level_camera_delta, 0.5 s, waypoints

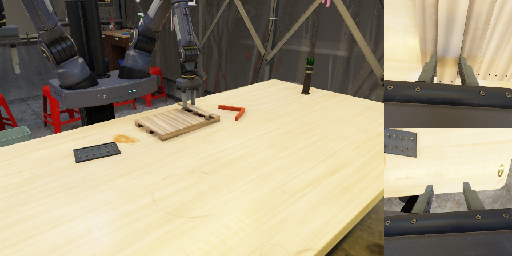R -540 174 822, 0 100 0, -78 0 -63, 52. L -16 421 1255, 0 100 1, -77 1 -64, 38. Base. Camera 477, 0 40 92, 100 0 0

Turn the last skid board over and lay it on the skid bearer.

R500500500499499499500 L503506494503498495494 B500500500
